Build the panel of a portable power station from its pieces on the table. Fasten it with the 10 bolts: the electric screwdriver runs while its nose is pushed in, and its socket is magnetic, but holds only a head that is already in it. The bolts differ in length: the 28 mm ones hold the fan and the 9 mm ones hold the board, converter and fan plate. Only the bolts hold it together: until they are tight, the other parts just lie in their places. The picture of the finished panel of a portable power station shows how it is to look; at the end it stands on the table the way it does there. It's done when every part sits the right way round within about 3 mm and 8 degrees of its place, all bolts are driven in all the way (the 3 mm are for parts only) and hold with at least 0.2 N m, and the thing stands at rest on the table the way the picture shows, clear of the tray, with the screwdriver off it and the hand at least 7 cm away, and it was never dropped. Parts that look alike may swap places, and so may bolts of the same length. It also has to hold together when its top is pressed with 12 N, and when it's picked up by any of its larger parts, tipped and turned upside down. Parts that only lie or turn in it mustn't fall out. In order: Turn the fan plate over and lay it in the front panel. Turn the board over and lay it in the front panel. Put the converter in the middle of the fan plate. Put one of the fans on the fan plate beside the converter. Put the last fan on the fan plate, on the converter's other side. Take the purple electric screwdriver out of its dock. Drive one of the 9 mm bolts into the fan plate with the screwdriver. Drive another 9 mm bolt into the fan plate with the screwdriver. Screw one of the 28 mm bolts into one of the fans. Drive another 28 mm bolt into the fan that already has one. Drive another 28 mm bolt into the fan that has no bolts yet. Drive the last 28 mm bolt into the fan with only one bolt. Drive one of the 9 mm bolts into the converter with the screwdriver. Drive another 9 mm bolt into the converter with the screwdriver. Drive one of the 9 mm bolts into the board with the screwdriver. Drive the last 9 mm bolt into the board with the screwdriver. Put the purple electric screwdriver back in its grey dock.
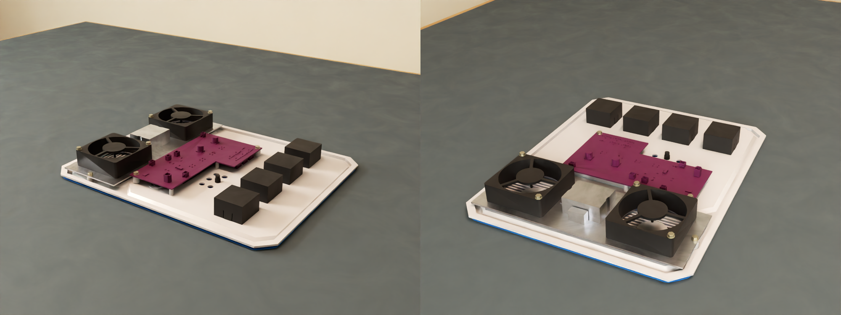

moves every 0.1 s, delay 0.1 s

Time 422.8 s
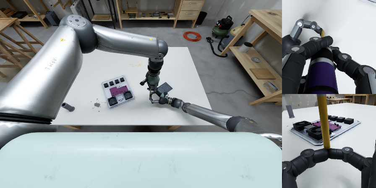C561 R520672342407504536536500593000t500491628i523584643m500504630r477587641e613611265 L519642344498600505445495583024t500511644i523497647m500469646r477507641e455542321 E500560

L499499499500512500500
L500498499500513500500
L501498499500513500500
L501498499500513500500
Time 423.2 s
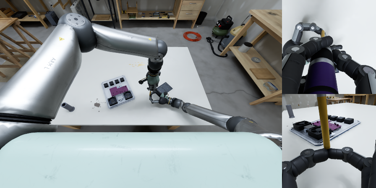C561 R520672342407504536536500593000t500491628i523584643m500504630r477587641e613611265 L519642344499600506461494592024t500511644i523497647m500469646r477507641e455540321 E500560

L500498499500513499500e502494499
L500498498500513499500
Rm500495498 L500498498500513500500
L500498499500513500500
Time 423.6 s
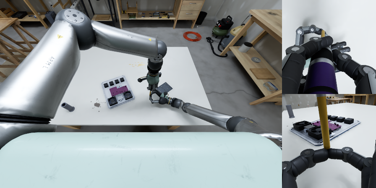C561 R520672342407504536536500593000t500491628i523584643m500504630r477587641e613611265 L520642344500600506480494598024t500511644i523497647m500469646r477507641e456538321 E500560

L500498499499513499500
Rt500503498i500505496m500497499r500503498 L500498499499513499500e498503501
Ri500507495r500505497 L500499498500513500500
Ri500509494m500498499r500505496 L500499498500513500500
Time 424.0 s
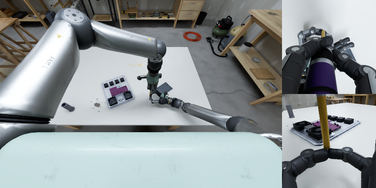C561 R520673342407504536536500593000t500491629i523585643m500504630r477589640e613611265 L520643344502600505500495600024t500511644i523497647m500469646r477507641e455538321 E500560

Rr500505497 L501499498500513500500
Rt500504497m500497498r500502499 L500498499500513500500
Rt500505497i500503498m500495498r500497502 L500498498500513500500
Rt500504497i500503498m500497499r500499501 L500499498499513499500
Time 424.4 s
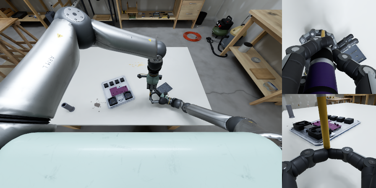C561 R520673342407504536536500593000t500491628i523591639m500504630r477592638e613611265 L521643344503600505520494598024t500511644i523497647m500469646r477507641e455537321 E500560

Rr500501499 L500499498499513500500i500501500
Rr500505496 L499499498500513500500
Ri500502499 L500499498500513500500
Rm500496499 L499498498500512500500
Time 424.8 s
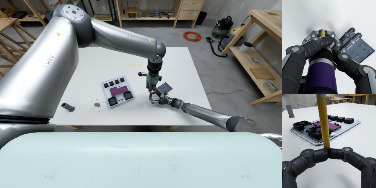C561 R520673342407504536536500593000t500491628i523593637m500504630r477590639e613611265 L522643344504600504539495592024t500511644i523497647m500469646r477507641e456536320 E500560

Rt500505497i500499500m500495498r500503498 L499498498500513500500
Rt500505496i500499501r500502498 L500498498499513500500
Ri500499501r500501499 L500499499499509500500
Rt500504497m500496498 L500499499
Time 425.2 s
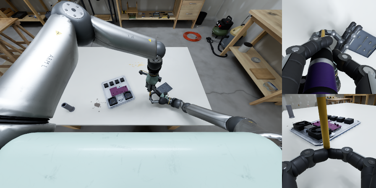C561 R520673342407504536536500593000t500491629i523590639m500504631r477588640e613611265 L522643343504600503554495584024t500511644i523497647m500469646r477507641e456534320 E500560

Ri500502498m500497499r500504497 L499498498500501500500i500502499
Ri500503498r500506496 L499497498
Rr500507495 L499496499
Ri500500499
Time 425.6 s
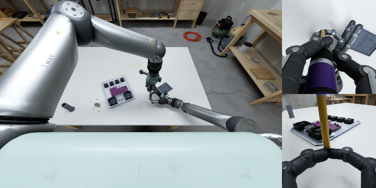C561 R520673342407503536536500593000t500491629i523593637m500504631r477590639e613611265 L522643343504600503555495583024t500511644i523497647m500469646r477507641e456534320 E500560

Ri500501499r500504497 Li500501500
Ri500501499
R499500499i500497502
Ri500497502 Li500502499
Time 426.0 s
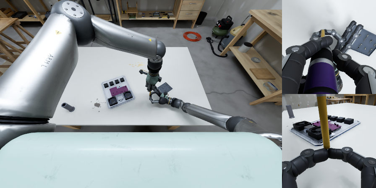C561 R520673342407504536536500593000t500491629i523592637m500504631r477592638e613611265 L522642343504600503555495583024t500511644i523497647m500469646r477507641e456534320 E500560

hold
Ri500498501m500496498
Rt500505497i500497502r500501499
Rt500505496i500496502m500495497
Rt500506496i500495503m500494497r500499500 Li500501500
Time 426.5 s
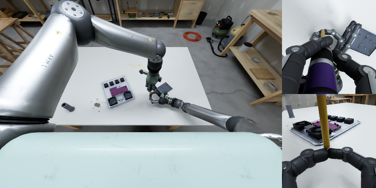C561 R520673342407504536536500593000t500491629i523588640m500504631r477590639e613611265 L522642343504600503555495583024t500511644i523497647m500469646r477507641e456534320 E500560

Ri500495503
Ri500494503r500501500
Li500502499
hold
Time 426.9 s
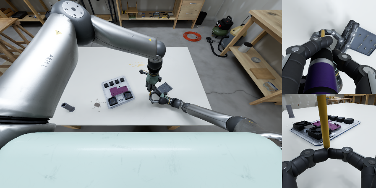C561 R520673342407504536536500593000t500491629i523581644m500504631r477588641e613611265 L522642343504600503555495583024t500511644i523497647m500469646r477507641e456534320 E500560

Ri500497501r500499500
Rr500498501
Ri500498501r500496502 Li500501500
Rr500495503
hold
Rr500496502 Li500502499
